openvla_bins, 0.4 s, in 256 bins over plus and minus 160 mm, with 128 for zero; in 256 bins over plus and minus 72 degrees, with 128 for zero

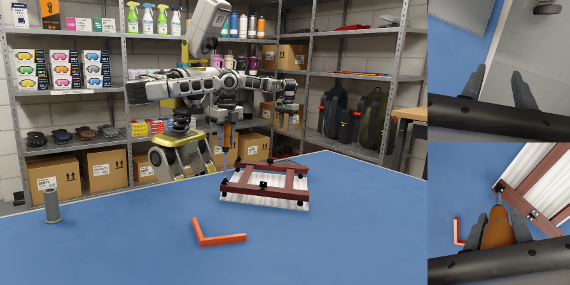R 42 -2 1114, -1 96 27, 79 -16 59, 35. L 361 -78 1617, -2 97 26, -61 -21 76, 42. Base. Camera 507, 1 -96 -26

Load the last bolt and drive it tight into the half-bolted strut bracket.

124 130 133 128 128 128 1 128 128 128 128 128 128 97 128 128 128
